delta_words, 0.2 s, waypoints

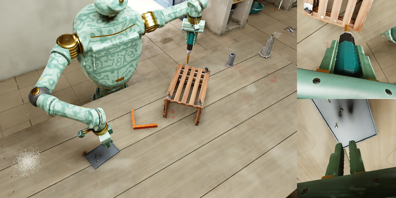R -189 959 632, 11 99 6, -50 0 87, 11. L 234 715 1127, -1 100 1, -97 -1 23, 29. Base. Camera 1038, 0 72 70, 100 -1 0

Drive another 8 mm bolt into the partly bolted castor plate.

R left 25 down 25 near 21 tipnear 1 cw 35 tipleft 7 open 3 L up 1 close 29 B500499500
